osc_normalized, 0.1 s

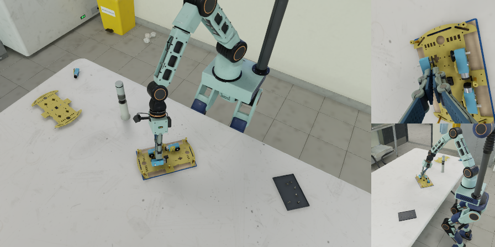R 573 -39 830, 33 21 -92, -60 -70 -38, 2. Base. Camera 1087 371 1830, -55 -31 -77, -52 85 3

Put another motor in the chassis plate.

[0.002, 0.001, -0.010, 0.000, 0.000, 0.000, 1.00, 0.000, 0.000, 0.000]
